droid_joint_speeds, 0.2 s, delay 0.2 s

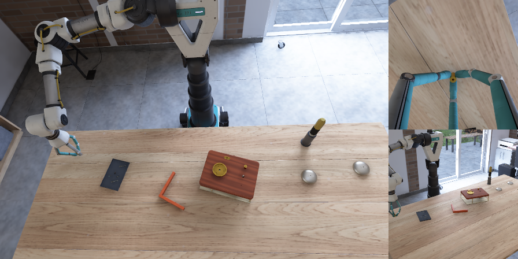R joints 45 84 -69 93 83 -65 -112, 419 -629 791, 0 0 -100, -53 85 0, 8, tips 0 -11 198, 9 5 198, -8 5 198. Torso joints 393. Base. Camera 880 70 1808, -49 -8 -86, -2 100 -9

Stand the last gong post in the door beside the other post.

[0.00, 0.00, 0.00, 0.01, 0.00, 0.00, 0.00, 1.00, 0.000, 0.000, 0.000, 0.000, 0.000, 0.000, 0.000, 0.000, 0.000, 0.000, 0.000, 0.000, 0.00]
